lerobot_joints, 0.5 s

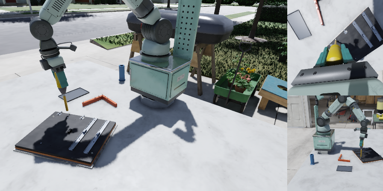R joints 19 40 -4 101 1 47 -14, 431 -211 191, -14 2 -99, 16 99 0, 40. Camera 778 489 527, -70 -53 -48, -61 79 3
{"j1.pos": 19.1, "j2.pos": 39.6, "j3.pos": -4.0, "j4.pos": 100.7, "j5.pos": 1.1, "j6.pos": 47.3, "j7.pos": -14.1, "grip.pos": 42}

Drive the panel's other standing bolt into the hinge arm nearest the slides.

{"j1.pos": 19.3, "j2.pos": 40.0, "j3.pos": -4.0, "j4.pos": 102.3, "j5.pos": 1.1, "j6.pos": 45.4, "j7.pos": -14.2, "grip.pos": 32}
